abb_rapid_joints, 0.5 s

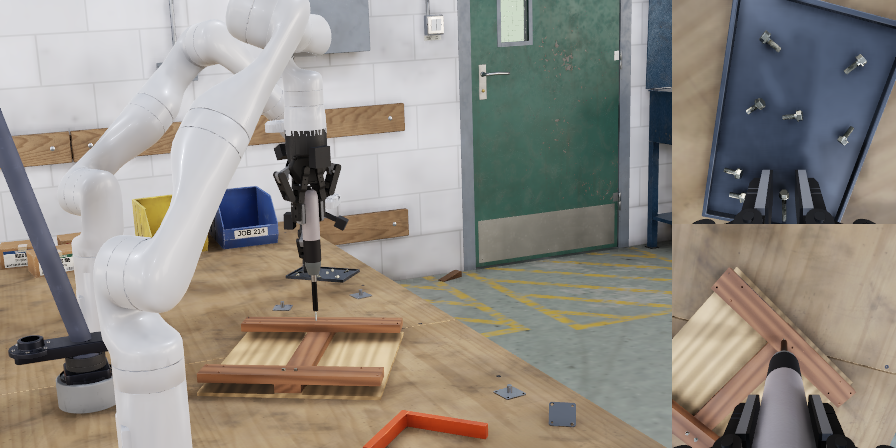R joints 36 43 -32 59 21 83 42, 428 120 249, 0 1 -100, 97 26 0, 32. L joints -30 51 -9 82 12 49 47, 556 570 29, -3 2 -100, -52 -86 0, 15. Camera -75 -1509 584, 31 93 -21, 94 -33 -5
T_ROB_R: MoveAbsJ [36.4,43.5,-31.8,58.7,21.0,82.7,41.7], vmax, fine, tool0;
T_ROB_R: g_MoveTo 32.2;
T_ROB_L: MoveAbsJ [-30.1,51.4,-9.2,81.9,12.0,48.8,47.5], vmax, fine, tool0;
T_ROB_L: g_MoveTo 14.8;

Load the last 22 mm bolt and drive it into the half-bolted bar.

T_ROB_R: MoveAbsJ [36.4,43.4,-31.8,58.5,21.0,82.9,41.7], vmax, fine, tool0;
T_ROB_R: g_MoveTo 22.4;
T_ROB_L: MoveAbsJ [-27.1,51.3,-6.6,79.8,13.9,53.9,45.3], vmax, fine, tool0;
T_ROB_L: g_MoveTo 14.6;
